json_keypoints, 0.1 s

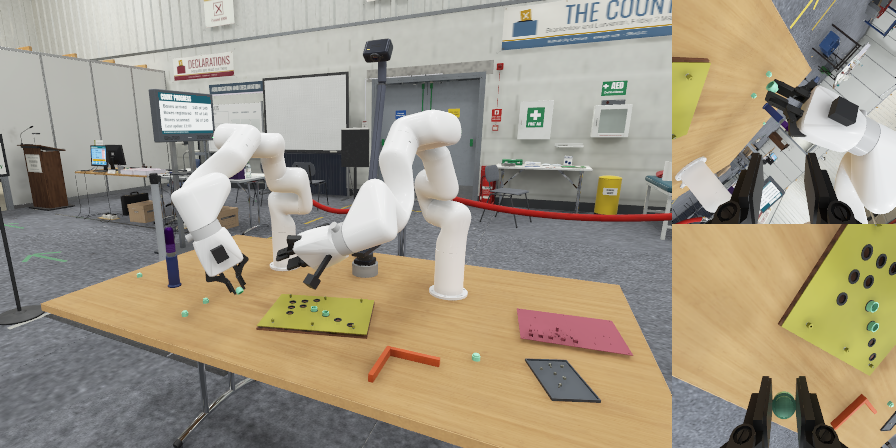R 590 -130 151, -24 30 -92, -73 57 37, 19. L 577 40 240, 2 -92 -40, 65 -29 70, 34. Camera 1371 568 547, -87 -44 -23, -45 89 -1
{"right": {"points": [618.6, -166.2, 261.4, 604.2, -141.0, 143.4, 575.9, -119.0, 157.8]}, "left": {"points": [574.5, 150.3, 287.9, 594.4, 32.5, 258.4, 559.9, 48.3, 220.7]}}

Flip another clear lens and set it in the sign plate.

{"right": {"points": [591.6, -162.4, 275.7, 582.3, -96.2, 175.0, 561.8, -81.3, 191.1]}}
